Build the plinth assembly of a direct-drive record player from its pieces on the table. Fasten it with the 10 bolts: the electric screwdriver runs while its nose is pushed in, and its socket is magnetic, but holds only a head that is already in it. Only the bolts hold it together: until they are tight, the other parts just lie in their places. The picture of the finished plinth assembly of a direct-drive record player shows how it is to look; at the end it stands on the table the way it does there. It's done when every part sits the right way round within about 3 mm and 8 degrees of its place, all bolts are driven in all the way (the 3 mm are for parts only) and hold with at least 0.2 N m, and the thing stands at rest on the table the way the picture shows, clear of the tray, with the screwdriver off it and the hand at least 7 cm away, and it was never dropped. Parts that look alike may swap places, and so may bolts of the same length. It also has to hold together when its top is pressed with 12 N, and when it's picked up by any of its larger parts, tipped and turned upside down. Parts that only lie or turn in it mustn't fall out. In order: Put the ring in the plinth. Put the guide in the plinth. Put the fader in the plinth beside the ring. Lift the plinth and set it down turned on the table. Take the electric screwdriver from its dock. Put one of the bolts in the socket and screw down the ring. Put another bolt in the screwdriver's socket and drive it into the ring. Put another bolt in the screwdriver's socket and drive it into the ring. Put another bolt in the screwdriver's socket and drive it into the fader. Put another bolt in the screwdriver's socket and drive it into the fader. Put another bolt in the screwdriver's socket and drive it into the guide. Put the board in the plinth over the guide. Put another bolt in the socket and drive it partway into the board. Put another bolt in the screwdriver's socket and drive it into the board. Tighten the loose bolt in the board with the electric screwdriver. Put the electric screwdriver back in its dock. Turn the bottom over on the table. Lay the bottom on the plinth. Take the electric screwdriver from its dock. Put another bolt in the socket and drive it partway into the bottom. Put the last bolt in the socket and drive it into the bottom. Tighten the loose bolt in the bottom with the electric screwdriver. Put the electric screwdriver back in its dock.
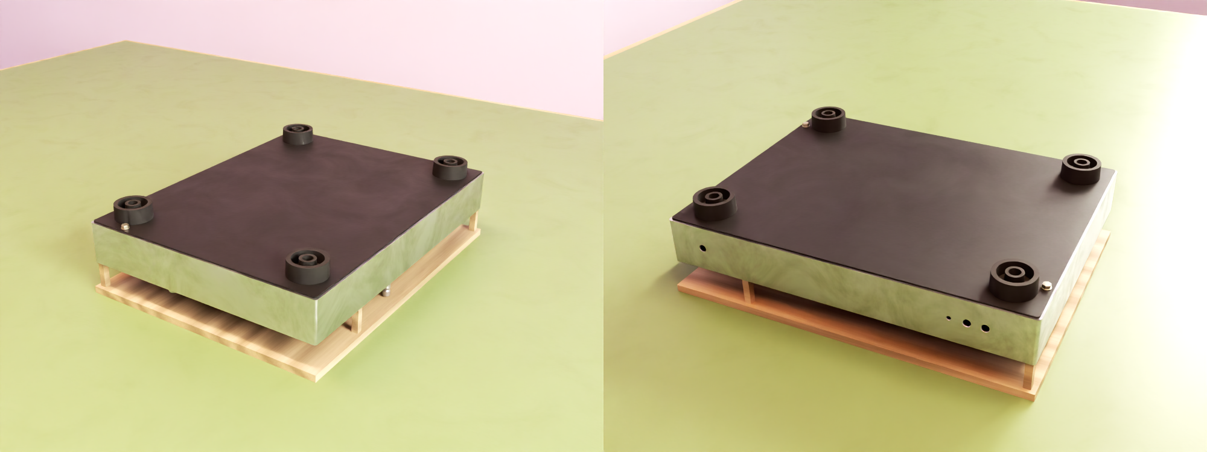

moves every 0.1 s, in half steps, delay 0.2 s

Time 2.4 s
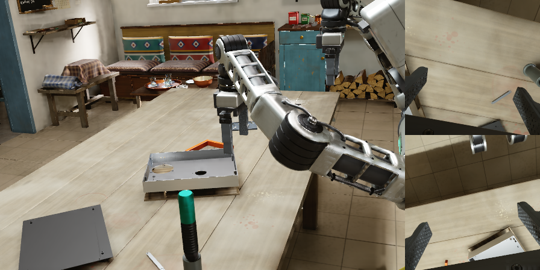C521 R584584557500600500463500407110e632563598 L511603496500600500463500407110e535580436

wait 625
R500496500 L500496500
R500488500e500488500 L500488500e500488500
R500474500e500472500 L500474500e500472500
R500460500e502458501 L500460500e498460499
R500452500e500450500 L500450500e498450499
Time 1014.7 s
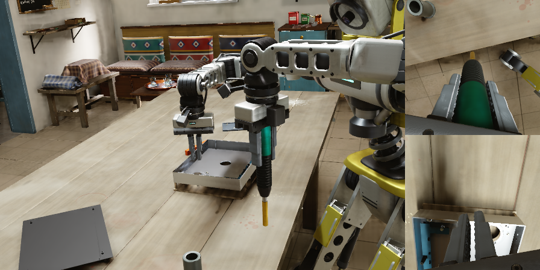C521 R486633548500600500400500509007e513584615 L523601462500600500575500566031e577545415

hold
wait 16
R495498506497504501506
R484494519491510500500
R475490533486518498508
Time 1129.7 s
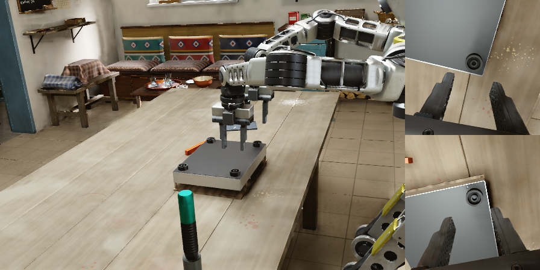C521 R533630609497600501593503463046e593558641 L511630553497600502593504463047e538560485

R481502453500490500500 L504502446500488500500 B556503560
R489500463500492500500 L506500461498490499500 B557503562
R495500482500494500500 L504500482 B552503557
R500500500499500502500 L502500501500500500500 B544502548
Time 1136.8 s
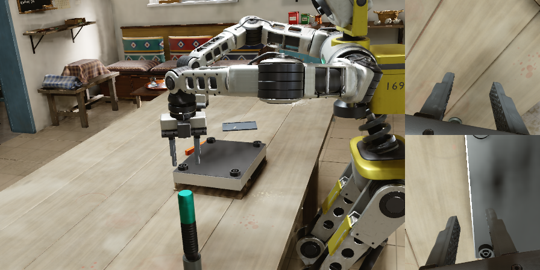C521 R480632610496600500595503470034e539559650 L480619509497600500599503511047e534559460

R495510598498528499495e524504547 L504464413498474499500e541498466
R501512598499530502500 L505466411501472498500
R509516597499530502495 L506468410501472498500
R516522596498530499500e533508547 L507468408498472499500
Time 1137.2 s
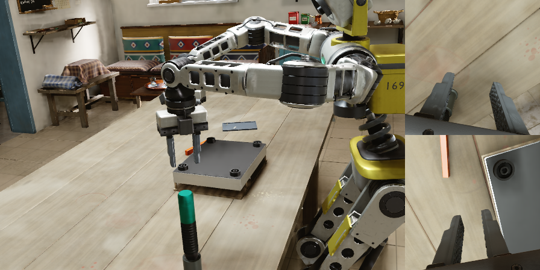C521 R479634629497600499588502453024e543560658 L480612492498600500596502528047e541559454

R520524596498530499496 L505470407498472499500
R524524594500530500500 L505476407499472497500
R530526590500530500500 L505482407499472497506
R534526590500530500500e542506542 L506488405498472499500
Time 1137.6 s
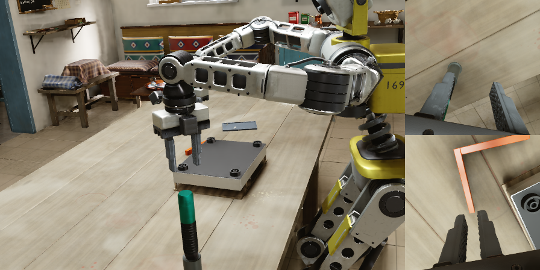C521 R484639652496600499573502432015e552563671 L482605469499600500586501550047e550561447

R540526588499528502500 L505496416498474499500
R542528584497528501500e549522541 L502506436498480499500
R547534582498528499500 L499514462498488499500
R550532582500528500500 L498514486
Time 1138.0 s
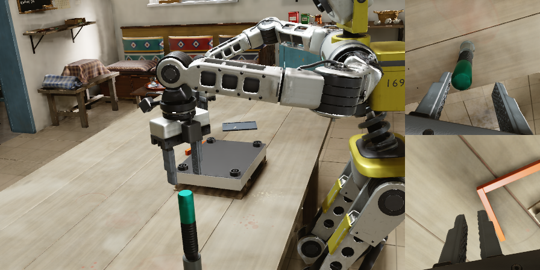C521 R492645671495600498556502417015e562566680 L483604452500600500575500566053e553562445

R554530577500528500494 L499510497
R559534575498526499500
R562534570498526499500
R563530568500526500500
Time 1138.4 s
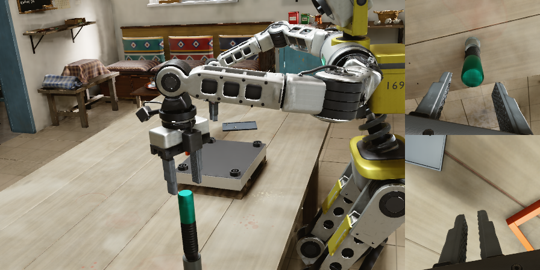C521 R502651686495600499540501408008e571569686 L482606450500600499574500567053e553564445

R561528563500524500500
R554528555500520500500
R537526538500514500500
R518522518
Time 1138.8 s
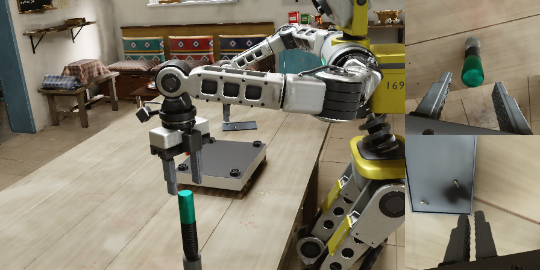C521 R517659702495600499521500402008e585573692 L482606450500600499574500567053e553564445

R505514504500502500500
R500506500
R498502499
hold
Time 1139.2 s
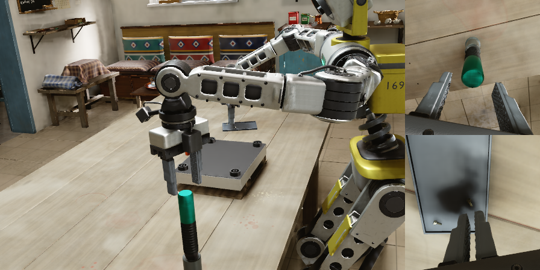C521 R519662704495600499518500402008e586574692 L482606450500600499574500567053e553564445

hold
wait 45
R502502501500498500500 L499510502
R503506499500492500500 L499532502
R504510500500488500500 L499556502
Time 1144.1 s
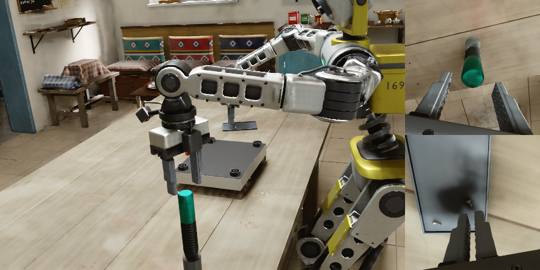C521 R519662704495600499518500402008e586575692 L482606450500600499574500567053e553564445

R504512500500486500500 L497574501
R504512500500486500500 L500578500
R503510499500490500500 L501568498e503508499
R502506501500494500500 L501552498
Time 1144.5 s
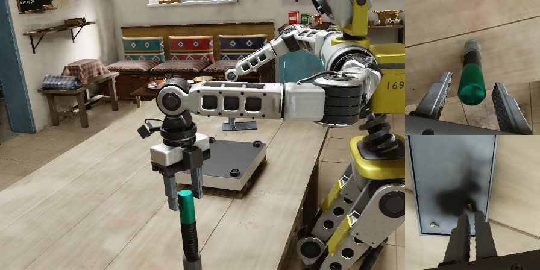C521 R520664704495600499526500403008e586575692 L482617450501600499574500567053e553566444

R502506501 L500530500
R500508500 L500516500500500500460
R500510500 L500506500500500500460
R500508500 L500502500500500500462
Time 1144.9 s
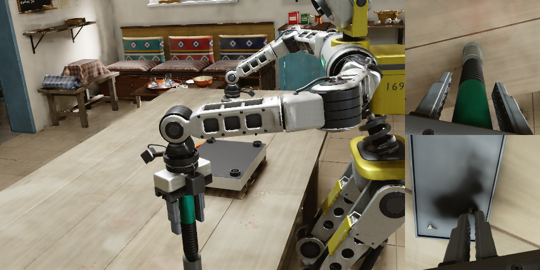C521 R521666704495600498531500405008e585577692 L482629450501600499574500567052e553568444

R500508500
R500506500
hold
R500502500500500500492
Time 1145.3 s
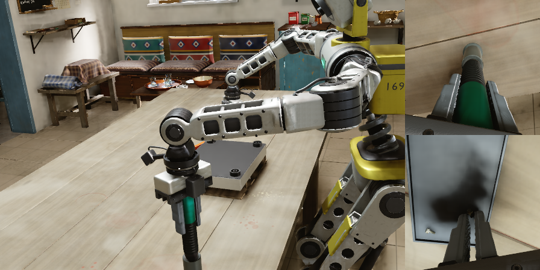C521 R521668704495600498531500405008e585577692 L482630450500600499574501567031e553568444

hold
hold
hold
hold
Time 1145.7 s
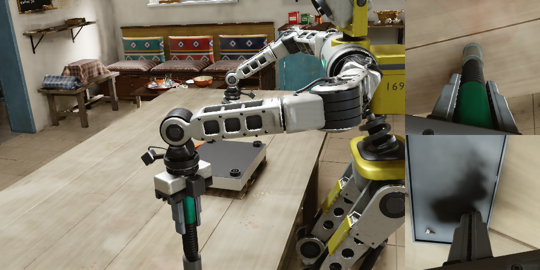C521 R520668704495600498531500405002e585577692 L482630450500600499574501567031e553568444

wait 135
R501494498500498500500 L500490500
R501478498 L500470500
R492466489500490504500 L498444499
R478468472502478510500 L498422499
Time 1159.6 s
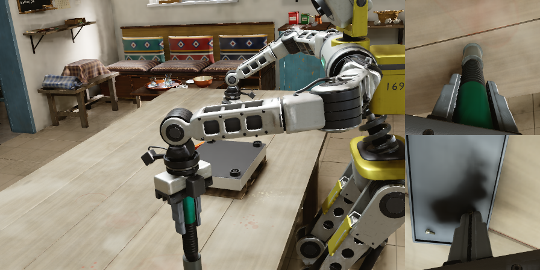C521 R521667704495600498532500405002e586576692 L482629450501600499574500567031e554568444

R470476457503470512500 L498416499
R467478453502466514500 L499416502
R467480453503466517500 L501420516
R469482454503466517500 L503426539
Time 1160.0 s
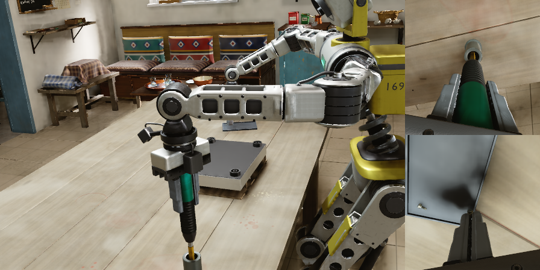C521 R516660697488599499547504412002e588575693 L482613449501600499574500567031e553564445

R469480454504466515500e496490498 L507444563e495476506
R469480454504466515500 L513466584
R470480452504466515500 L516478592
R472482451504466515500 L518480595
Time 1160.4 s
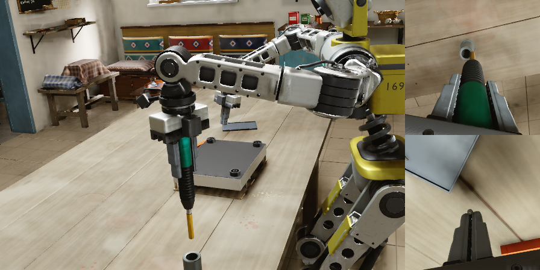C521 R510656688478598497565512425002e588574693 L483600457500600499574501567031e552561446

R474482452506466516500 L518480597
R476484453508466515500 L517482599e481476517
R478486454508468515500 L515482598
R480486455509468518500 L513482597
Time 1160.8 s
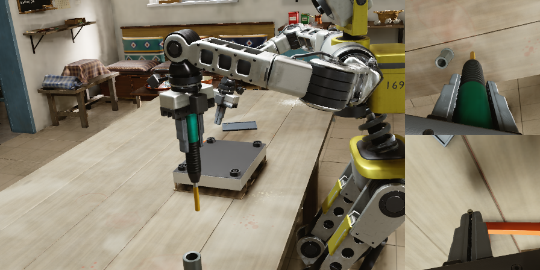C521 R503652677467594494581525447002e587573692 L487595480500600498574501567031e548557449

R482486454510468516500 L515482598
R484484455510468516500 L518482597e472470535
R485484453512468517500e492492498 L518482595502500501500
R488486452512470517500 L517482595
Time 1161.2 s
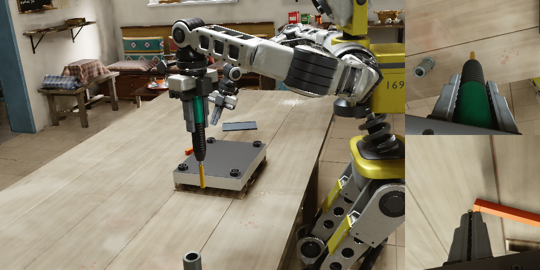C521 R499649668459591492587537468002e586573692 L490592499501600498574501567031e543552454

R488486452514470518500 L514484596
R490488455514470518500 L516486596
R491484454514470518500 L516482596
R492486452515470519500 L517480599
